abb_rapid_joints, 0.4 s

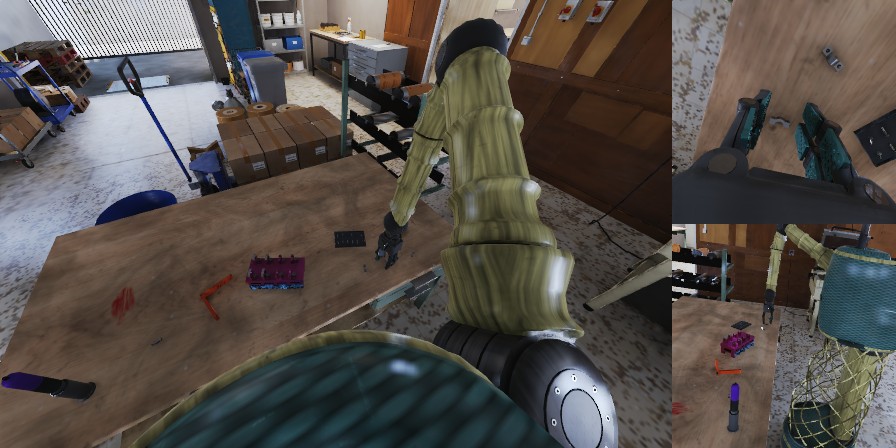R joints 122 31 -12 118 79 5 -32, 511 -473 804, 0 0 -100, 98 19 0, 44. Torso joints 762. Base. Head -27 47. Camera 121 -37 1610, 61 -31 -73, -45 -89 0
MoveAbsJ [122.0,30.5,-12.1,118.3,79.1,5.0,-32.3], vmax, fine, tool0;
g_MoveTo 44.2;
Set_torso [761.7];
Set_base [0.0,0.0,0.0];
Set_head [-27.0,46.9];

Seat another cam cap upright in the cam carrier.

MoveAbsJ [121.5,32.0,-11.1,117.8,78.9,6.3,-32.7], vmax, fine, tool0;
Set_base [-0.1,0.0,0.0];
